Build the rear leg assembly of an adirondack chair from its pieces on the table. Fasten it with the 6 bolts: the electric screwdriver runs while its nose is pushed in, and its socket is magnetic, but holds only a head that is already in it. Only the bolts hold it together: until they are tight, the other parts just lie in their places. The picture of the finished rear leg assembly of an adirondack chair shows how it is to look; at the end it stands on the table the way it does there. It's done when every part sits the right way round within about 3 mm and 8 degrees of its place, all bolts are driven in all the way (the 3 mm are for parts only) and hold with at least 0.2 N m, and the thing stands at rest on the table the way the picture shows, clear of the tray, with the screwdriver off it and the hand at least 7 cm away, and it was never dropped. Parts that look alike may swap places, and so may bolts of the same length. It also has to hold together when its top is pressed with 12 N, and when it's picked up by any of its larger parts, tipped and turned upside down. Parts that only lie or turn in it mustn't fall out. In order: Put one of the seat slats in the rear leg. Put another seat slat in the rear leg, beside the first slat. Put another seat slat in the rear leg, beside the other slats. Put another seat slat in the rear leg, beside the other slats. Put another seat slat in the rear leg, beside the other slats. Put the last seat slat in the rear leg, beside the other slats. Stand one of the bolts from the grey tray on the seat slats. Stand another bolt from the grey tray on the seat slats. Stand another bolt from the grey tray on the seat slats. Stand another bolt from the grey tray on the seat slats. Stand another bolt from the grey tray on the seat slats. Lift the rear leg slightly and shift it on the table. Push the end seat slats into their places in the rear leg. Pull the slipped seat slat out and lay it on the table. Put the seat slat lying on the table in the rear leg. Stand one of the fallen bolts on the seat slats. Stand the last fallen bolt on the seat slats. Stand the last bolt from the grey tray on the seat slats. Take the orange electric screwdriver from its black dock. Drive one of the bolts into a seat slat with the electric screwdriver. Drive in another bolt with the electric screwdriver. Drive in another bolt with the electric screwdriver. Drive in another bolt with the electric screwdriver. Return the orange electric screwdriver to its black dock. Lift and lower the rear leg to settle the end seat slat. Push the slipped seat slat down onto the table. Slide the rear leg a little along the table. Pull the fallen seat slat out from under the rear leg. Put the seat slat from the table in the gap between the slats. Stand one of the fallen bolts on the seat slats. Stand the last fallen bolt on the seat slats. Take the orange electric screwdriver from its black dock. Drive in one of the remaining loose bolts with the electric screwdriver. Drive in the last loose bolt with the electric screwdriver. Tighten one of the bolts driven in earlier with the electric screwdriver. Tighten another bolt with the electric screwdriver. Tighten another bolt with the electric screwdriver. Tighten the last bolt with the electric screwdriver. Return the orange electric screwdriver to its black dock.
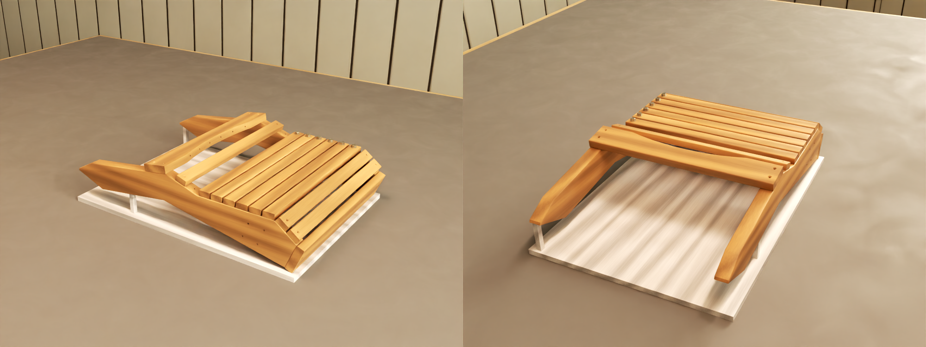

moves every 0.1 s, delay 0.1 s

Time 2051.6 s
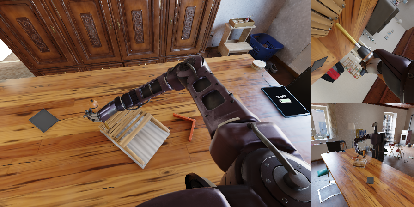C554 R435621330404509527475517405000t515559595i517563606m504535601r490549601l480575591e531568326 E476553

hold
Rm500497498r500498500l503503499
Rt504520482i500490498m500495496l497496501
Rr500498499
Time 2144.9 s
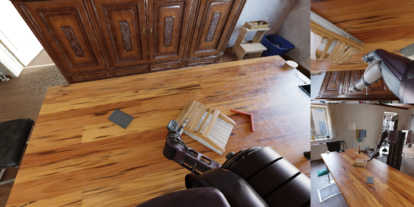C554 R538654332554501584466592520080t513493604i518586605m503586605r490586602l477584588e572620257 E476553

R542527463475501487500e509494467
R535520468479500490500e507493473
R528515473483500493500e506494478
R521511479487500495500e505494484
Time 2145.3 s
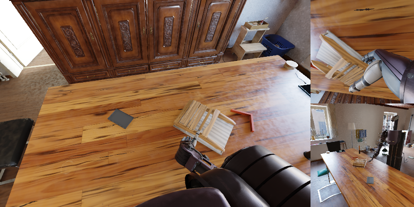C554 R554665319555519581482598489080t513493604i518586605m503586605r490586602l477584588e576618243 E476553

R513507486492500497500
R506503493496500498500
R502501498e499500497
hold
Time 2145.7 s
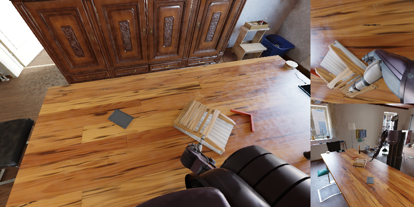C554 R559668314556525579486597480080t513493604i518586605m503586605r490586602l477584588e578616239 E476553

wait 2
Rt500503500i500497500m500496500r500497500l500497502
R499501501t500506500i500494500m500495500r500495500l500495502
R500503502t500506500i500494500m500495500l500496502e495503497
R502507505t500505500i500495500m500495500r500495500e491505496
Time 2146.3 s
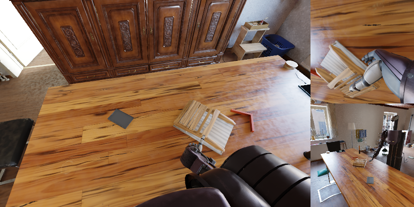C554 R559668314556525579486597480074t513496604i517582605m504583605r490583602l477581589e577616238 E476553

R504511508t500509501i500495501
R506514510t500501500i500499500
R508516512l500499500
R508516512
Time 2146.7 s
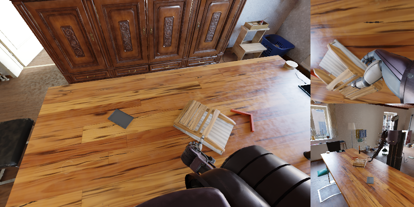C554 R561671317556525579486597480061t513504605i517576606m504578605r490579602l477580590e575618239 E476553

R507515511
R505510506499500500500
R503506504l500499501
hold
